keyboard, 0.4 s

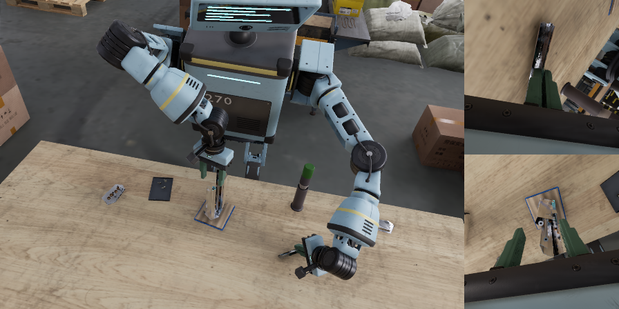R 0 791 752, 2 100 -4, -88 3 47, 52. L 297 978 633, -28 70 65, -28 -71 65, 3. Base. Camera 1007, 5 67 74, 100 -8 0

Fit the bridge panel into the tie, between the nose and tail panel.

R> d18 r7 s17 k9 e8 l4 L> a12 r28 s4 i1 q5 j1 x3
